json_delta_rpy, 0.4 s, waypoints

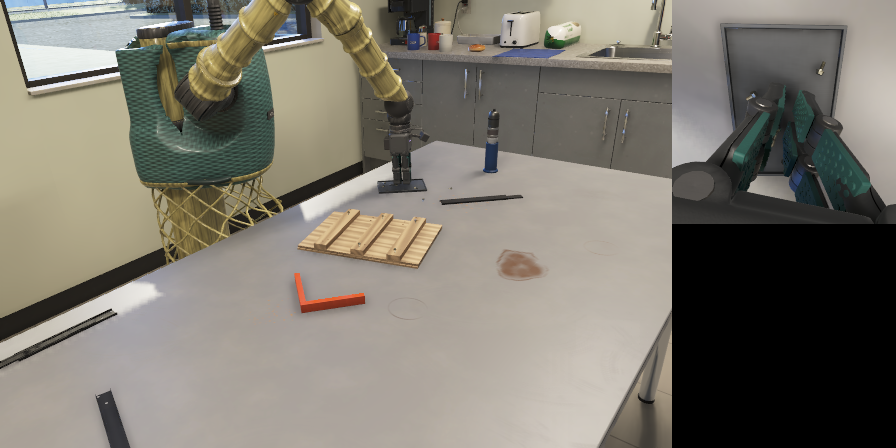R 662 -146 792, 4 -1 -100, -7 -100 1, 11. Base. Camera 831 -1718 1374, -22 88 -42, 98 21 -6

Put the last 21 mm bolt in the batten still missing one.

{"arm": {"position": {"x": 0.0, "y": 0.3, "z": -10.8}, "rotation": {"roll": 0.0, "pitch": 0.0, "yaw": 0.3}}}
